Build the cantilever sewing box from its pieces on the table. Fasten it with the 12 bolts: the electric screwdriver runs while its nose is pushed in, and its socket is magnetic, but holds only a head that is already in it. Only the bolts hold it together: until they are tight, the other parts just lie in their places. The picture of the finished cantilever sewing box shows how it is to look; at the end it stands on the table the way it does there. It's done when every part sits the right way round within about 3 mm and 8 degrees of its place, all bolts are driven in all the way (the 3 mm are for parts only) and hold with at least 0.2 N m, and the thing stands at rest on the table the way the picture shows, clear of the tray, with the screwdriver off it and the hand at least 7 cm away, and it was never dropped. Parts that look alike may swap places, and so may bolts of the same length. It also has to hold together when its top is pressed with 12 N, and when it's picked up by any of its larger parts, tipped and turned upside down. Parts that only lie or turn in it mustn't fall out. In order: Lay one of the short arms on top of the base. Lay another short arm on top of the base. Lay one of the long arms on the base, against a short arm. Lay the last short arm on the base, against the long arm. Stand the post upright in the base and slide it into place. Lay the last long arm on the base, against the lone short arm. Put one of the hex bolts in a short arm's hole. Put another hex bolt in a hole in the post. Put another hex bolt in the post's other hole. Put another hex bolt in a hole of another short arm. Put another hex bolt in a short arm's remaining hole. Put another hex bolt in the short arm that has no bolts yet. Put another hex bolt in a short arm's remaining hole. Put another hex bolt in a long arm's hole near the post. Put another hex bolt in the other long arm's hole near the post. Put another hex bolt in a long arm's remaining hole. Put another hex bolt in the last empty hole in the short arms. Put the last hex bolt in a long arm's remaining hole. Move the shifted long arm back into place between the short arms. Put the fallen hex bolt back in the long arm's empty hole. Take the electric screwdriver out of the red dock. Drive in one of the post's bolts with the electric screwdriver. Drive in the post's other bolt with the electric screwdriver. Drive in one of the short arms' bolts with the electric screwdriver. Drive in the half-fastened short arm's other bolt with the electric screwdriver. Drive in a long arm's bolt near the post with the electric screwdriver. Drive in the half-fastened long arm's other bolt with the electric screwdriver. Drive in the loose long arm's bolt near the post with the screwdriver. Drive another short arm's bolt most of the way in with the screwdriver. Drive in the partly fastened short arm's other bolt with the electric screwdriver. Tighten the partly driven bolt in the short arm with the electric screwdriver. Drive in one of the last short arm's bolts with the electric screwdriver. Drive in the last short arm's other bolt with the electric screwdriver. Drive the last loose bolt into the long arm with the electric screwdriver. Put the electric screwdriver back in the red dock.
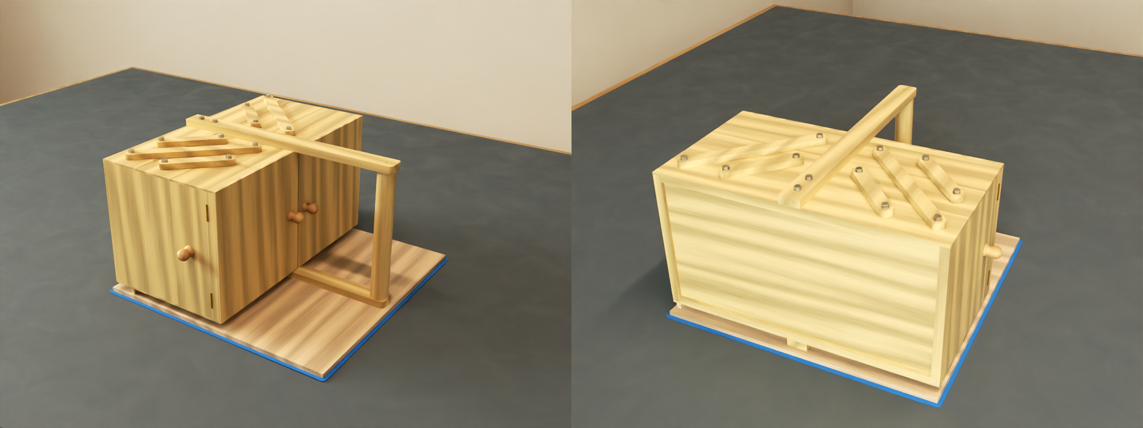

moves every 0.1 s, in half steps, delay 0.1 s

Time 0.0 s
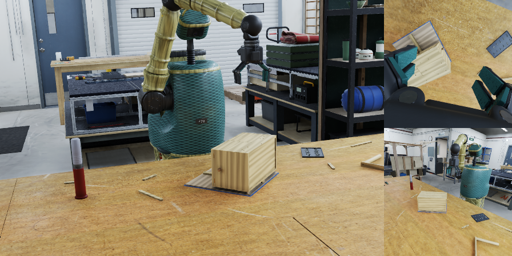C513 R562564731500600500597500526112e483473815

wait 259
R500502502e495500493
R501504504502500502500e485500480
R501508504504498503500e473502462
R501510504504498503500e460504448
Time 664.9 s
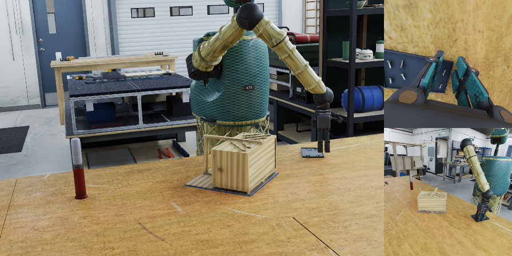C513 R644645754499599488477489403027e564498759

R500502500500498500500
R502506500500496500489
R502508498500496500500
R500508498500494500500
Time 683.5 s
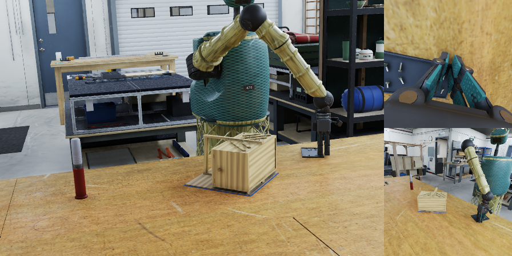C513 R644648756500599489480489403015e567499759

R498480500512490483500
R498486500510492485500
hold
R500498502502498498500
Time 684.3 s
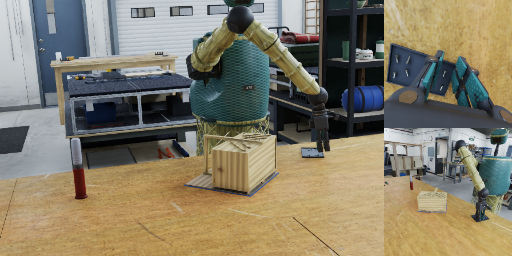C513 R644644756512599498487500401027e553501752

hold
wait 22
R500502500500502500500
R500506498500502500490
R500508498500502500500
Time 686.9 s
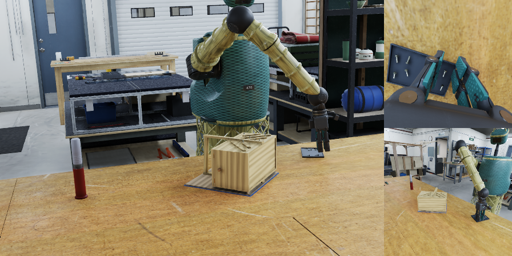C513 R644644756512599498486500401027e553501752

R498508500500504500488
R498508500
R500510498500502500500
R500512500
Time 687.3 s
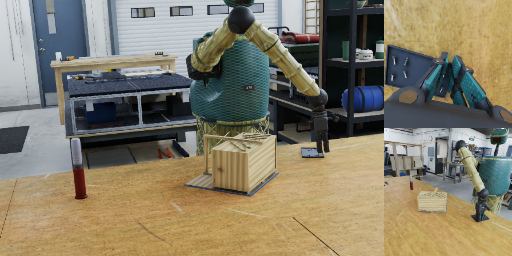C513 R643646755512599498484500401011e554501752

R500512500
R500508502
R500506500
R500506500
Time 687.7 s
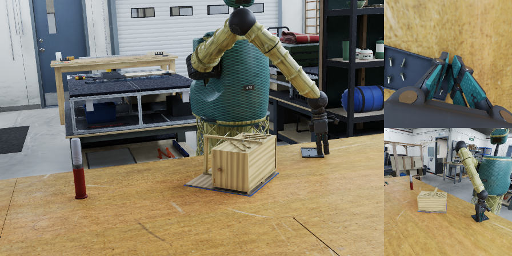C513 R643648755512599498483500401011e555503752

R500506500
R500504500500502500500
R500504500
R500504500
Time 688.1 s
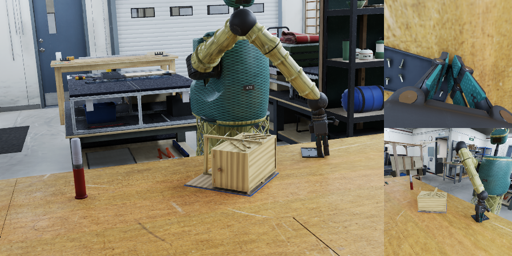C513 R643649755512599498483500401011e556503752

R500500500
hold
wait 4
R500500500500500500495
R500500500500500500495
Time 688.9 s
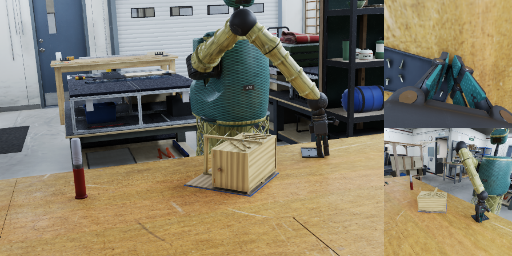C513 R643649755511599498482500402011e556503752

R500500500500500500495
hold
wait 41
R500498502
R500492500
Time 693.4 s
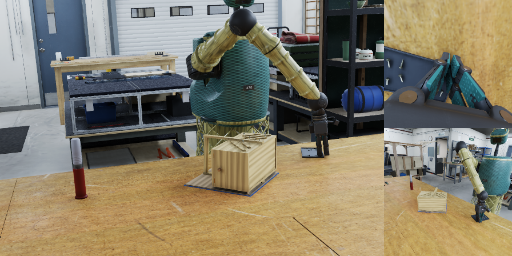C513 R643649755511599498482500402006e556503752

R500488500
R496484497502504498500
R493478493503510496500
R489474490505516495500
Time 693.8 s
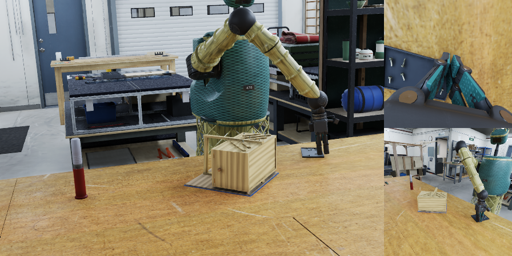C513 R643647755512599498481501402006e554502752

R485472488507522495500
R482474484507528495500
R478476481509532493500
R478478483509534491500
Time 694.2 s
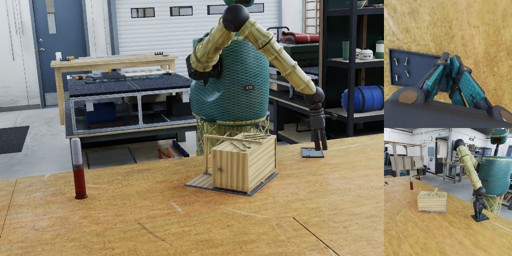C513 R640642752516599500466505406006e548498752

R478480483511534493500
R480482481511534493500
R481482479511534493500
R481480477511534493500
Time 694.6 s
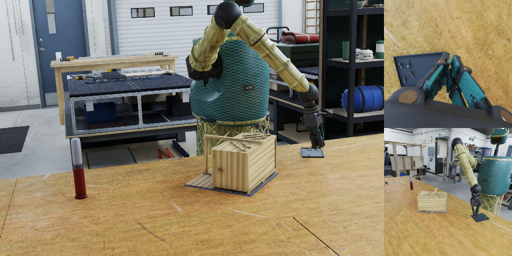C513 R635637749522598503444515418006e539495751

R481478479513534494500
R480480481513534494500
R480482481513534494500
R480482481513534494500
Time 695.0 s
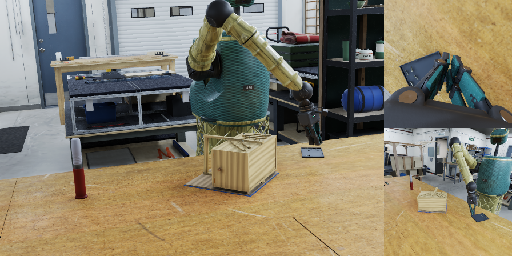C513 R631633744527596505426524437006e530493750

R479482479515534494500
R479482479515532494500
R479484479515532494500
R480482481517532494500
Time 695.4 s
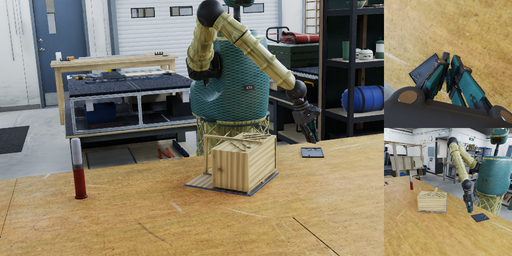C513 R627629740534594507415534460006e521493749

R480480481517532496500
R480478481517532496500
R480478481517532496500
R480480481517532494500
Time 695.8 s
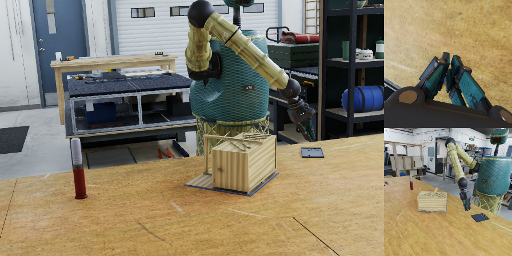C513 R622625735539592510409540486006e511493748

R479482479519532494500
R479484479519532496500
R481484479519530496500
R482482482521530497500
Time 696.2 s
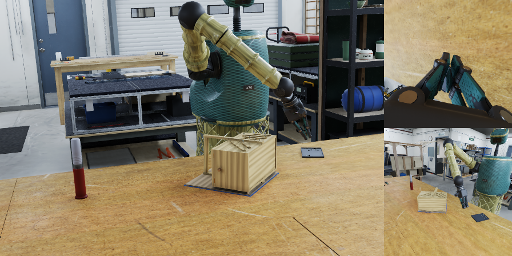C513 R618621731545589512411543514006e502494748

R480482481521530497500
R476482481521530497500
R478482483521530497500
R480482481523530497500
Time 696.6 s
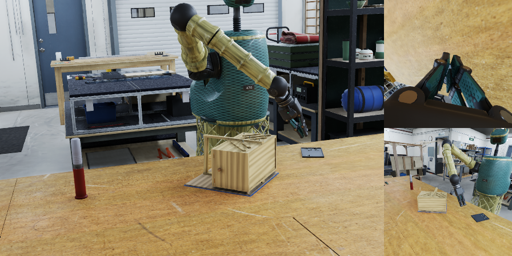C513 R613617727550585514418541540006e493496748

R481482479522528499500
R481480479522528499500
R481480479522528499500
R481480479523528497500
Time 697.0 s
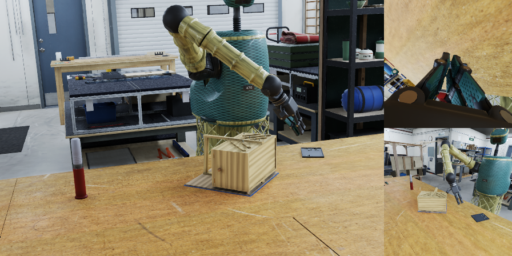C513 R609613723555582517430534563006e485497749

R481482479525528497500
R479484479524528499500
R479484479524526499500
R479482479524526499500
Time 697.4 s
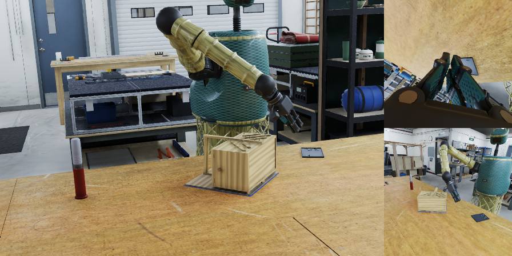C513 R604609718560578519446522581006e479498750

R479484479526526499500
R479484479526526499500
R478484481526526499500
R478482481526526499500
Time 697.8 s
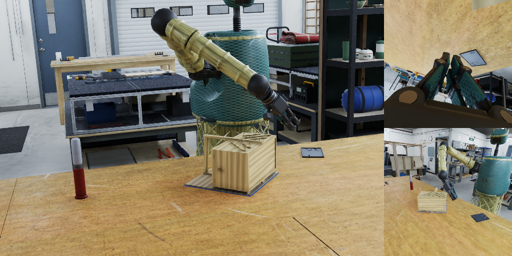C513 R599606713564574521463505593006e473500751

R478482481526524499500
R480484481528524500500
R480484481528524500500
R478482481528524502500
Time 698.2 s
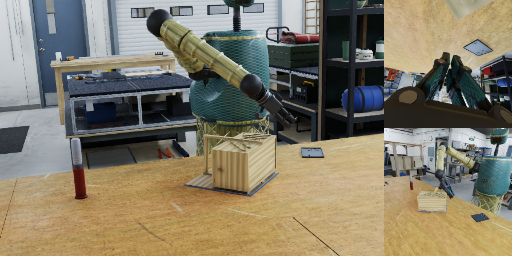C513 R595602709569569523481486597006e469500752

R478482481528522502500
R480486483528522500500
R480492481528522500500
R478494481530522502500
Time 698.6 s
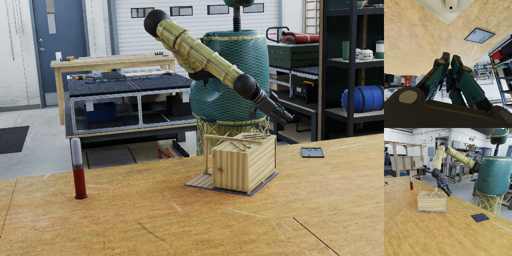C513 R590599705572564525498466594006e465501753

R480496483530520502500
R482498484530520502500
R480500481530520502500
R480500481530520502500
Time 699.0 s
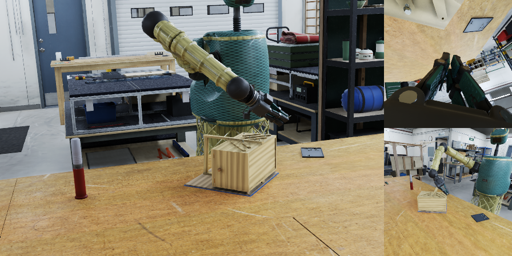C513 R586598701576559527513446583006e464502753

R480498481532520502500
R480498481532520502500
R480500481532518502500
R481500479532518502500
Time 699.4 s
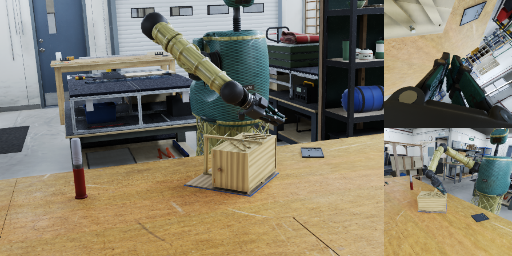C513 R581597697579554529525429565006e463503753

R481500477532518502500
R479498479532516502500e504504497
R478498481532516502500
R478498481532516502500
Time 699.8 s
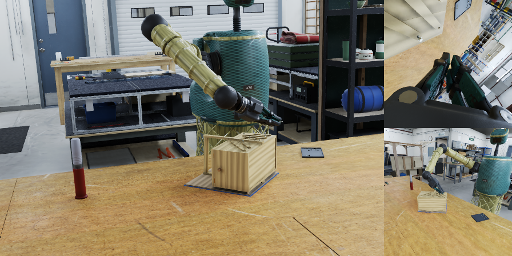C513 R576598692582548531534416542006e463505752

R478500483532516502500
R478500481534514504500
R478500481534514504500
R482500482534514502500
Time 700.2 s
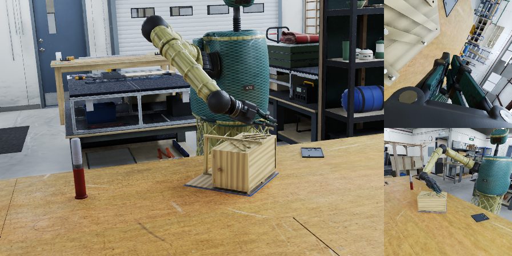C513 R571597688585542532539409517006e464506751

R482500482534514502500
R480498481534512504500
R480496481534512504500
R482498482534512504500
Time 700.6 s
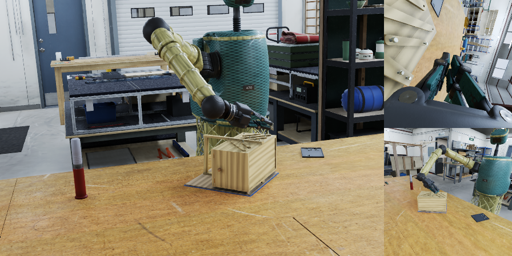C513 R567597684587536533542410489006e465508750

R480498481534512502500
R480500481536510503500
R479500479536510505500
R479500479536510505500
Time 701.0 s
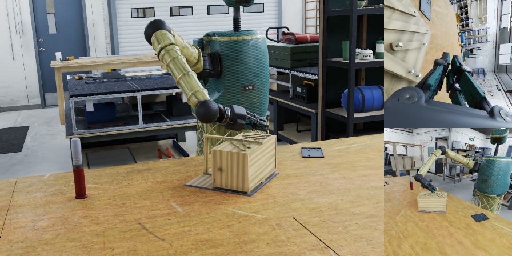C513 R562597680589530535542417463006e467511748

R480498481536508505500
R481498479536508505500
R484498482530506504500
R493498491
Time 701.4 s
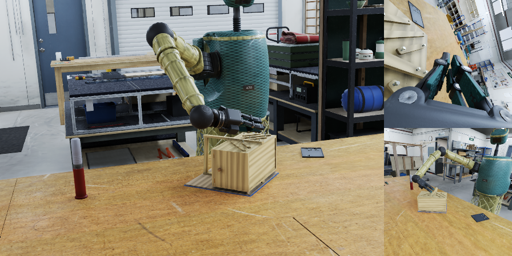C513 R558597675590524536542432440006e469514746

hold
R502498502
R502498502500502500500
hold
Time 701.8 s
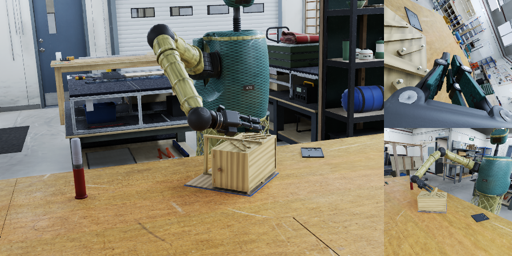C513 R557597674590522536542437435006e469515745

R500500500
hold
hold
hold
hold
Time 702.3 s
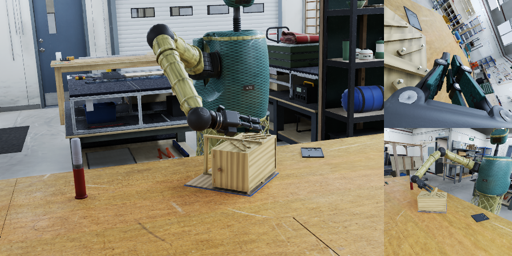C513 R556597674591522536541437435006e469515746

hold
R495498495510502501500
R485498488524504503500
R480500483534504504500
R479500479536506505500e516518488
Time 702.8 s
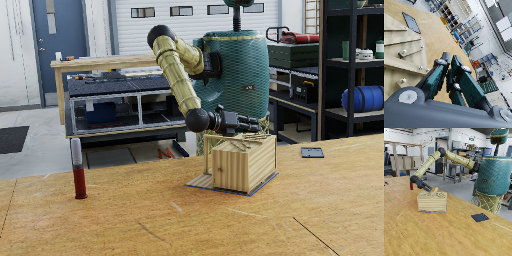C513 R554597672591520536541445427006e469516745

R479498479536506505500
R480498481536504505500
R482498484536504505500
R482500484536504505500
